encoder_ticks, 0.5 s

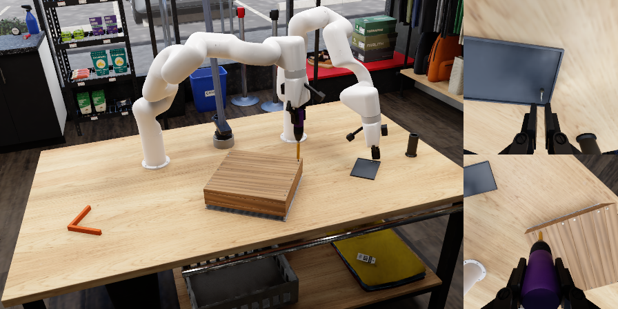R joints 40 33 24 63 -15 82 26, 435 191 298, 7 6 -100, 59 -81 0, 36. L joints -48 4 14 150 -21 16 -139, 404 553 53, 12 17 -98, -83 56 0, 10. Camera 1753 -376 946, -85 20 -49, 26 96 -6
2503,2427,2322,2765,1875,2976,2339,36,1496,2095,2213,3756,1814,2225,471,10

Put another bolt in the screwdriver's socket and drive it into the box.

2497,2423,2321,2798,1875,2949,2342,0,1497,2095,2213,3756,1812,2225,473,10
